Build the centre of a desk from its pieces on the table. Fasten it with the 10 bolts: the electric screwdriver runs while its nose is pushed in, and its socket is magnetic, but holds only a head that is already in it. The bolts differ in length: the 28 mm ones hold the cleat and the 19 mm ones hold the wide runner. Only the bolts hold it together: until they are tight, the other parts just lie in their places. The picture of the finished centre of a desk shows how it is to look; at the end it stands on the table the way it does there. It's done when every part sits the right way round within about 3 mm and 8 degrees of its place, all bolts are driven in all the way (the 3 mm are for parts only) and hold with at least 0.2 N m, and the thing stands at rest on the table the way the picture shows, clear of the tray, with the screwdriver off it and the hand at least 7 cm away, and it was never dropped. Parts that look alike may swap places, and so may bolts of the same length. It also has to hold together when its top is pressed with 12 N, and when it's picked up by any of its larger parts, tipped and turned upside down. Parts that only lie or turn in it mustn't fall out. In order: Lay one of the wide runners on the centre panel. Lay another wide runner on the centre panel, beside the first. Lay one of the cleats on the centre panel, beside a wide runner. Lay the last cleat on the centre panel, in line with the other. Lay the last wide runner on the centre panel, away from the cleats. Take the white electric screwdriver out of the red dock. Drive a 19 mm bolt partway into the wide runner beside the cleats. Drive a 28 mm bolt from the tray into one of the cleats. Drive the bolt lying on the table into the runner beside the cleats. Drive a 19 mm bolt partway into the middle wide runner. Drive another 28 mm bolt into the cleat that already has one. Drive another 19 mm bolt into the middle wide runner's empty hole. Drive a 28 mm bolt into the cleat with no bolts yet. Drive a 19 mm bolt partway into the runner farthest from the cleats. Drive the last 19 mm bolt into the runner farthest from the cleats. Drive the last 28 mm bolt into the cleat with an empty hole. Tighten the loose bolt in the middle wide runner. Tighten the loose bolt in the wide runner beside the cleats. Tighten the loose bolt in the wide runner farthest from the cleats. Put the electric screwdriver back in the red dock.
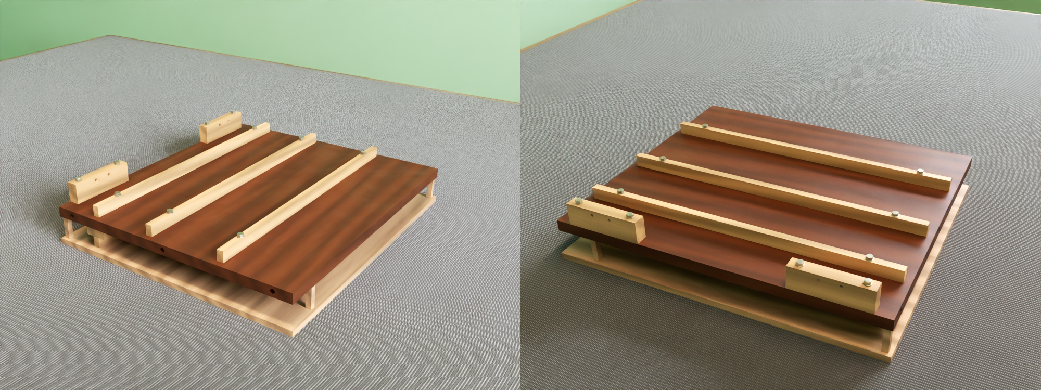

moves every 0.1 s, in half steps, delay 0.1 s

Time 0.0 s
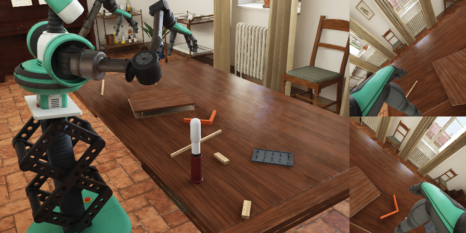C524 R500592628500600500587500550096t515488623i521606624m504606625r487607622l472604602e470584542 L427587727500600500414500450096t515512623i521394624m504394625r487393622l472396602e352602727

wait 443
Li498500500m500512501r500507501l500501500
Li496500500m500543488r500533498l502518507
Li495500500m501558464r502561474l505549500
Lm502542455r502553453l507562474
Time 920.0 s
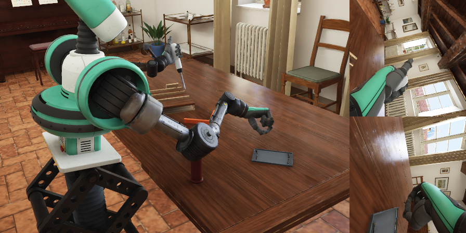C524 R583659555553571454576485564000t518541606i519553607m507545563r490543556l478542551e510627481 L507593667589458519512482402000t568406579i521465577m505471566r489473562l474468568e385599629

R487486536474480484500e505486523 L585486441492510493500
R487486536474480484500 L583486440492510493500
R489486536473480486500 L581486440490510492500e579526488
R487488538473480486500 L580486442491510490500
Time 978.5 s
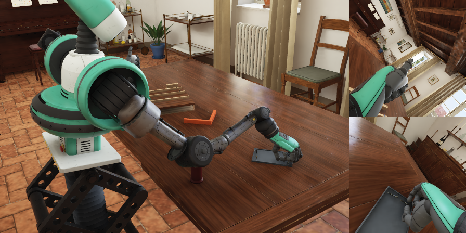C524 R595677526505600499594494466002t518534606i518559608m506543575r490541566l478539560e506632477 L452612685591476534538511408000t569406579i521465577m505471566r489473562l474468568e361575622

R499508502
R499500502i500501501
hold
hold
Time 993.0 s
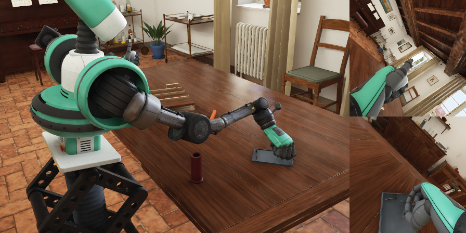C524 R591675529503600496564495424000t518540605i519553607m507544569r490541562l479540556e506622497 L452606685591475534538511408000t569406579i521465577m505471566r489473562l474468568e360572621

Rt501506497i501494496m500500499r499500499l500500499
Rt501507497i501493496
Rt501508496i501492495m500500499r500500499
Rm500500499r500501499l500500499
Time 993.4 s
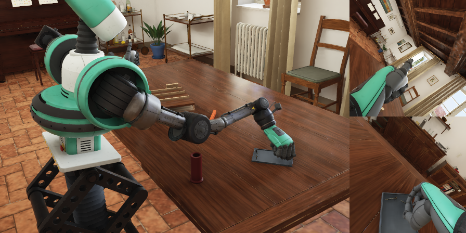C524 R591675529503600495564495424000t518541606i519553607m507544568r490541561l479540555e506622497 L452606685591476534538511408000t569406579i521465577m505471566r489473562l474468568e359572621

Rt501509495i502491494m500500499
Ri502490494m500500498r500501499 L500498500
Rt501510494i502490493r500500499
Ri502489493l500501499
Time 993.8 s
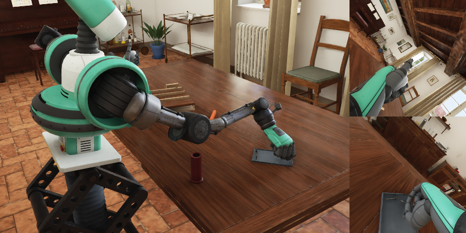C524 R591675529503600495564495424000t518541606i520553607m507544566r490542560l478540554e506622497 L452606685591476534538511408000t569406579i521465577m505471566r489473562l474468568e359572621

Rt501511493i502489492r500500499
Rt502512493i502488492m500501499r500500499
Ri502488491r500501498l501500499
Rt502513492i503487491
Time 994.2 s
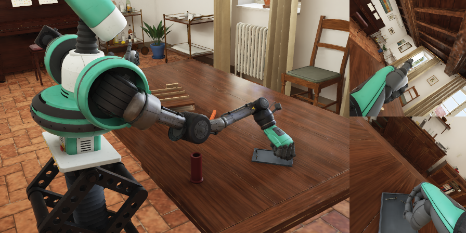C524 R591675529503600496564495424000t518541606i519553607m507544565r490542559l478541553e506622497 L452606685591476534538511408000t569406579i521465577m505471566r489473562l474468568e359572621

Rm500500499
Rt502514491i503486490l500500499
Rm500500499r500500499
Rt502515490i503485489m500500499l500501499
Rm500500499
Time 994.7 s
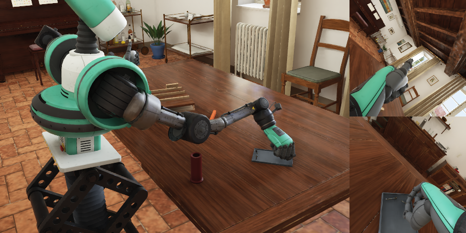C524 R591675529503600496564495424000t518541606i519553607m507545564r490543557l478541552e506622497 L452606685591476534538511408000t569406579i521465577m505471566r489473562l474468568e359572621

hold
Ri503485489m500500499r499501499
hold
hold
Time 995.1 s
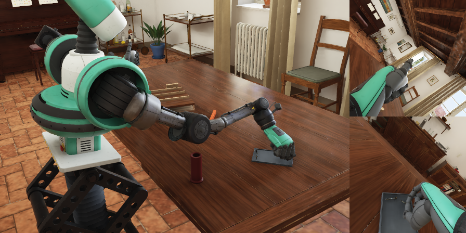C524 R591675529503600496564495424000t518541606i519553607m507545563r490543556l478542551e506622497 L452606685591476534538511408000t569406579i521465577m505471566r489473562l474468568e359572621

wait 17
Rt503515491
hold
hold
hold
hold
hold
hold
hold
hold
hold
hold
hold
hold
hold
hold
hold
Ri504485488
hold
R500496500 L505496498500502500500
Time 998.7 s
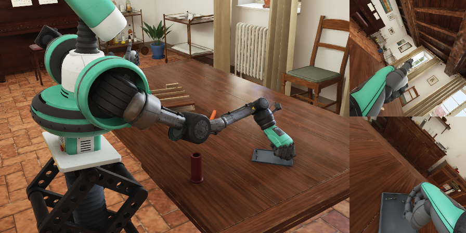C524 R591675529503600495564495424000t518541606i519553608m507545563r489543556l478542551e506622497 L452606685591476534538511408000t569406579i521465577m505471566r489473562l474468568e359572621

R500490500 L515492495498504499500
R501482504496496499500 L531488490495508496500
R499476510490492499500 L552484480491512490500
R493470519485488501500 L571482472489516488500
